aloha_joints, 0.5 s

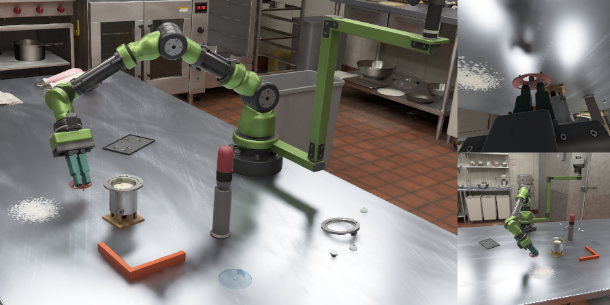R joints 8 55 -16 71 23 92 23, 515 -30 50, 2 61 -79, -100 3 0, 11. Camera 1037 1230 657, -57 -74 -36, -81 59 6
[0.145, 0.957, -0.284, 1.239, 0.407, 1.609, 0.405, 0.12]

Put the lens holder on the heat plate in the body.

[-0.157, 0.495, -0.466, 1.852, 0.799, 1.149, 0.831, 0.09]
